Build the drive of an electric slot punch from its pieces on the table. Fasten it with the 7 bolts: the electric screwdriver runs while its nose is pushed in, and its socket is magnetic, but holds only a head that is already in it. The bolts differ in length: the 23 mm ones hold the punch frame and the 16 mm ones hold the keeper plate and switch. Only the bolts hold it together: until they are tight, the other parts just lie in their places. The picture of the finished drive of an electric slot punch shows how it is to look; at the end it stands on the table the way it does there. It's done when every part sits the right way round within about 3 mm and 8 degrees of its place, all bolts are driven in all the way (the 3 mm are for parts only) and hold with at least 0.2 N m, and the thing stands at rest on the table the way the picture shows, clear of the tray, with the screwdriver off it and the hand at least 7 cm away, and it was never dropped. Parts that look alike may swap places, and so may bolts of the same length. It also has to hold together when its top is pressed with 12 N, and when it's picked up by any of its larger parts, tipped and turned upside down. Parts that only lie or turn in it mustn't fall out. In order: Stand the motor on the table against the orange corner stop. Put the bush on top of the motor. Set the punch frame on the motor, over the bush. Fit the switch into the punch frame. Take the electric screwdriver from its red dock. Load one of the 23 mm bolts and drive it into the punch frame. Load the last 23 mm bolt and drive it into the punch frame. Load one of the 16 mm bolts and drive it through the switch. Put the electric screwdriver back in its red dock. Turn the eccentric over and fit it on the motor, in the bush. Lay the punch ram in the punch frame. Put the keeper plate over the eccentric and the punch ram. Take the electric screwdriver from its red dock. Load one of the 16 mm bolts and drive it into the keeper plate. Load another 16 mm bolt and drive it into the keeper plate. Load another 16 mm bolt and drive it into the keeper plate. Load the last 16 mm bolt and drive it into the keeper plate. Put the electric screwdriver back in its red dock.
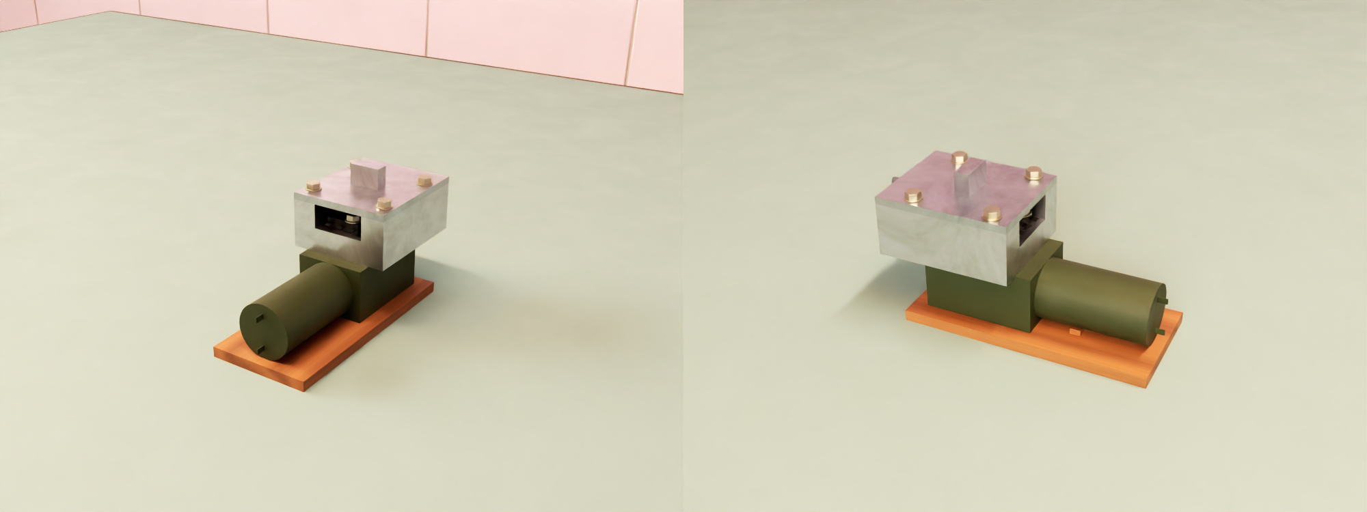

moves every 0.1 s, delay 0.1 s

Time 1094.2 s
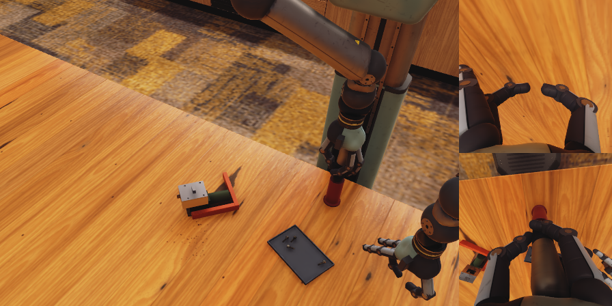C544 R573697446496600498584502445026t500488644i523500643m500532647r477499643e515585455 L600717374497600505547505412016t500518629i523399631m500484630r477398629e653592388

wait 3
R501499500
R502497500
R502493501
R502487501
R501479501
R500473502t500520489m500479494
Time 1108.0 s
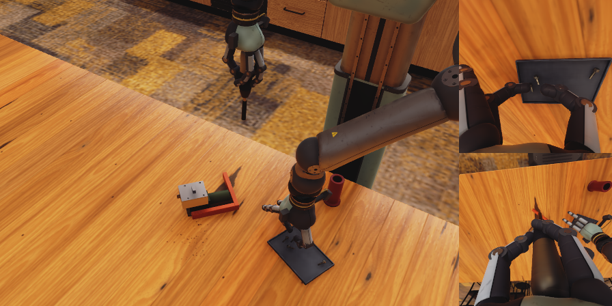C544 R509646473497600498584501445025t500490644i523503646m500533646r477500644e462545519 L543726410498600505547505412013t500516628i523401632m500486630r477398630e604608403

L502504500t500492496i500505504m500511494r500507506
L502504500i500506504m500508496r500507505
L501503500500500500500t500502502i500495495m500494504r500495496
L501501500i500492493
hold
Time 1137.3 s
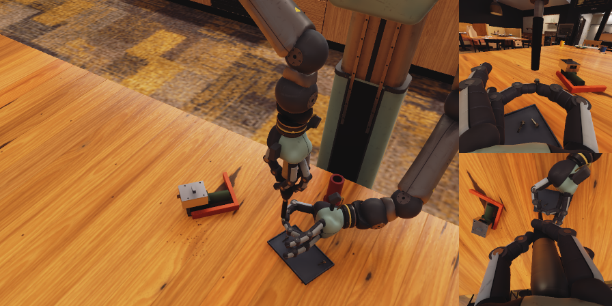C544 R532671410500600502574501433025t500490644i523502646m500533646r477500645e495564463 L535709408401500488488500599000t500509629i523423645m500495631r477422645e648657458

R501505504
R501502503
hold
hold
hold
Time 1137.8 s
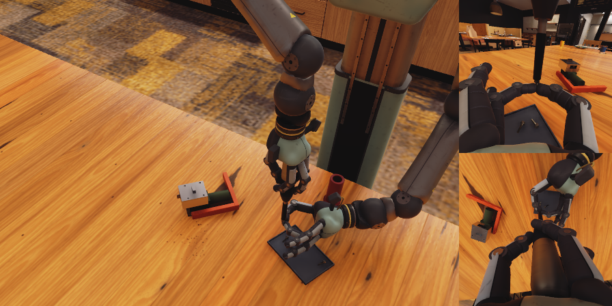C544 R532674411500600500572500431025t500490644i523502646m500533646r477500645e495566464 L535709408401500488488500599000t500509629i523423645m500495631r477422645e648657458

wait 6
R500499501
hold
R500500501
hold
hold
R501499502 Lt500495497
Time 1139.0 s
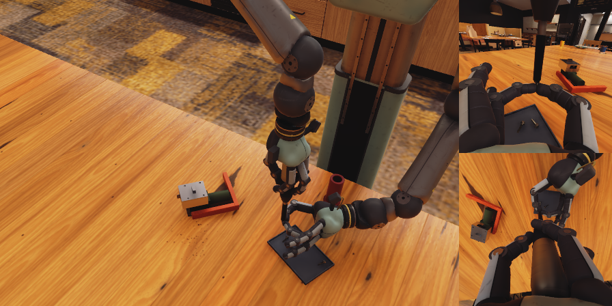C544 R532674411500600501572500431025t500490644i523502646m500533646r477500645e495566464 L535709408401500488488500599000t500509629i523423645m500494631r477422645e648657458

hold
R500499503
R499498502
R498498501
R498498500
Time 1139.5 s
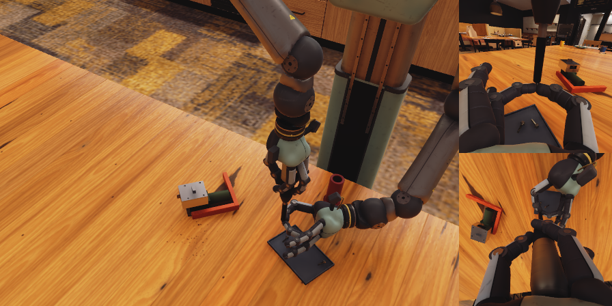C544 R532675411500600500572500431025t500490644i523502646m500533646r477500645e494566464 L535709408401500488488500599000t500509629i523423645m500494631r477422645e648657458

R500498500t500517492
hold
R502499501
Re503498498
R500500502t500518491 Le496499498
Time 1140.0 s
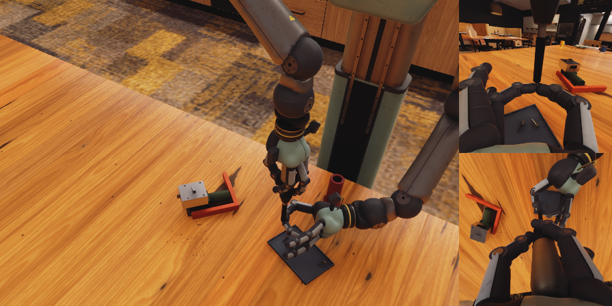C544 R532675411500600501572500431025t500490644i523502646m500533646r477500645e495566463 L535709408401501488488500599000t500509629i523423645m500494631r477422645e647656458

R500501501
R500501502
hold
hold
hold
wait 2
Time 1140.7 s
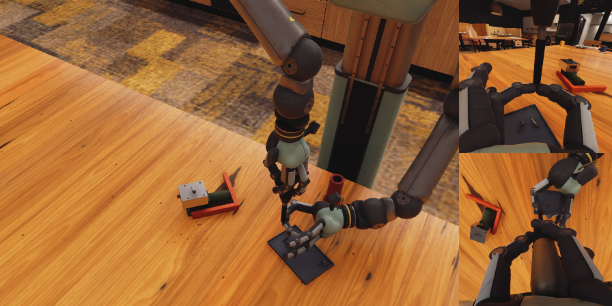C544 R532675411500600501572500431025t500490644i523502646m500533646r477500645e495567463 L535709408401500488488500599000t500509629i523421644m500494631r477421645e647656458

Lm500508495
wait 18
Lt500492495i500497499m500513491r500497499
R500498501 Lt500488491m500519485
Lt500493496i500499500m500511493r500499499
Lt500501500i500502501m500500501r500502501
Lm500499500
hold
Lt500502500i500501500m500498500
R501498501 Lt500502500i500499499m500498500r500499499
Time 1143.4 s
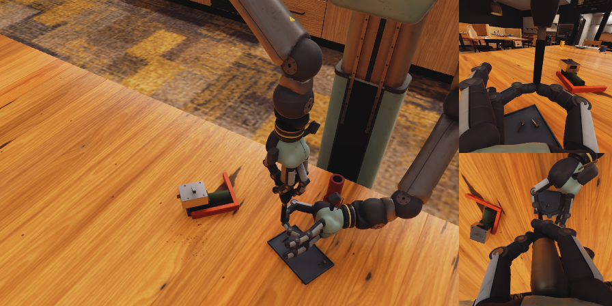C544 R532675411500600501572500431025t500490644i523502646m500533646r477500645e495567463 L535709408401500488488500599000t500510629i523423645m500493631r477422645e647656458

Lt500505500m500496500
Lt500504500
Lt500502500i500489494m500497500r500488493
Lt500499500i500486493r500484491
Lt500501500i500482490m500497500r500484490
Lt500504500m500495500r500486490
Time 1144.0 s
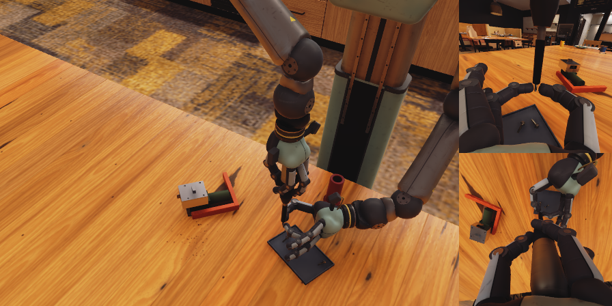C544 R532675411500600501572500431025t500490644i523502646m500533646r477500645e495567463 L535709408401500488488500599007t500513629i523411639m500489631r477410638e647656458

Ri500500501 Lt500504500i500490492r500491493
hold
Lr500497497
Ri500499499 Li500497498
hold
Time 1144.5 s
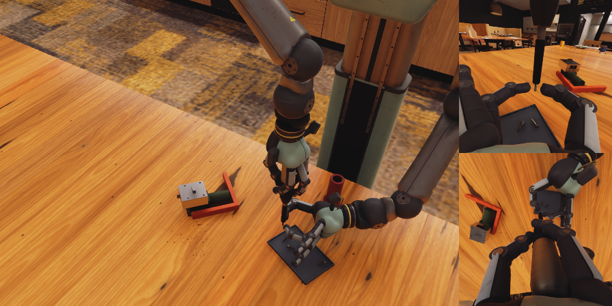C544 R532675411500600501572500431025t500490644i523503647m500533646r477500645e495567463 L535709408401500488488500599015t500517629i523399630m500485631r477399630e647656459

Rm500474492 Lr500499499
hold
Li500499499
Li500498498
hold
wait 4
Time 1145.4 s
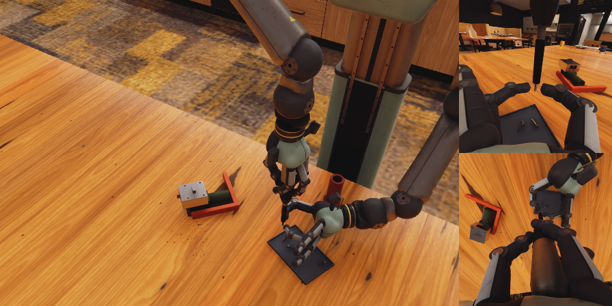C544 R532675411500600501572500431025t500490644i523502646m500533646r477500645e495567463 L535709408401500488488500599015t500517629i523399631m500485631r477398629e647656458

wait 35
Rr500499500
hold
hold
hold
Rr500498499
hold
hold
hold
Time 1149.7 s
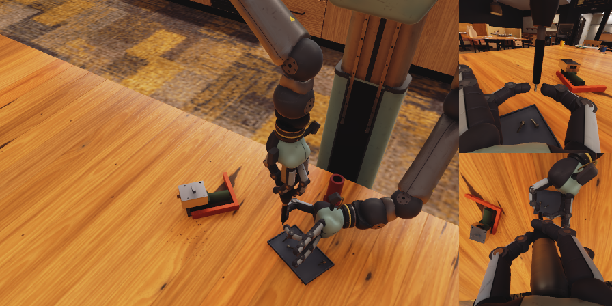C544 R532675411500600501572500431025t500490644i523502646m500533646r477500645e495567463 L535709408401500488488500599015t500517629i523399631m500485631r477398629e647656458

hold
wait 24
R500496501 L502499502
R500494502 L506499502
R499491503 L512499502
R496488504 L517498502500500499500
